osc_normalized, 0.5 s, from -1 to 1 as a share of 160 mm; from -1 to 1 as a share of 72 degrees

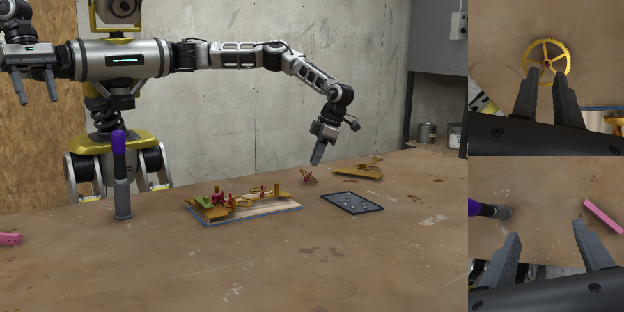R 398 -286 303, 41 11 -91, 26 -97 0, 58. L 448 459 68, -20 -24 -95, 87 -48 -6, 17. Base. Camera 1554 -428 450, -85 47 -25, 48 87 -1

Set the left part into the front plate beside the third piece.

[0.000, 0.000, 0.000, 0.000, 0.000, 0.000, -0.05, -0.014, -0.022, -0.071, -0.003, -0.008, -0.007, 0.70, 0.000, 0.000, 0.000]
